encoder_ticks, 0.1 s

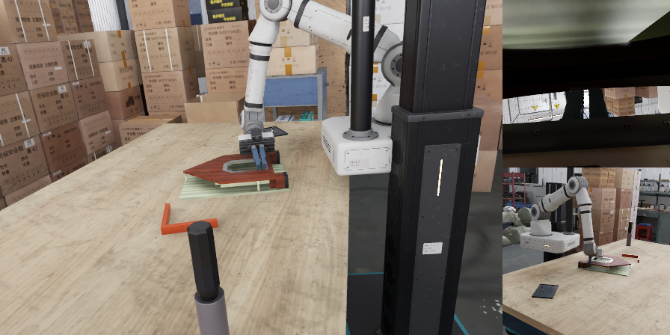R joints -69 57 110 58 73 11, 25 415 58, -91 -12 -40, 13 -99 0, 6. Torso joints 503. Base. Camera -1004 390 427, 94 5 -34, 2 -100 -8
1260,2696,3305,2702,2877,2177,6,503,0,0,2048

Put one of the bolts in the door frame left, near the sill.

1260,2695,3305,2702,2876,2178,11,503,0,0,2048
